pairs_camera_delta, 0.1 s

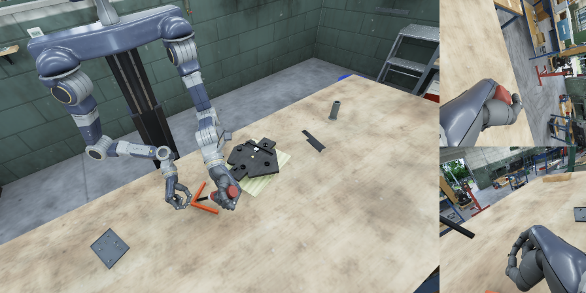R -122 233 840, 78 62 6, -48 66 -58, 0, tips 18 39 106, 20 51 107, 7 45 63, -10 43 56, -22 42 51. L 6 177 574, -27 74 -62, -83 -50 -23, 0, tips 36 -63 102, 19 -34 73, 5 -33 72, -9 -30 66, -21 -29 65. Base. Camera 829, -12 -72 -68

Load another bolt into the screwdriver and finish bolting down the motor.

R: position x=+9 y=-7 z=-13 rotation rx=+4.0 ry=-1.8 rz=-6.1 grip=+1 thumb thumb_x=+1 thumb_y=+4 thumb_z=-2 index index_x=+0 index_y=-3 index_z=-2 middle middle_x=+0 middle_y=-1 middle_z=+1 ring ring_x=+0 ring_y=+0 ring_z=+0 little little_x=+1 little_y=-1 little_z=+0 | L: position x=+0 y=+0 z=+0 rotation rx=+0.4 ry=-0.1 rz=+0.0 grip=+1 thumb thumb_x=-3 thumb_y=-3 thumb_z=-1 index index_x=+2 index_y=-9 index_z=-17 middle middle_x=+0 middle_y=-11 middle_z=-17 ring ring_x=-2 ring_y=-14 ring_z=-13 little little_x=-1 little_y=-11 little_z=-17 | base forward=+0 left=+0 turn_left=+0.0
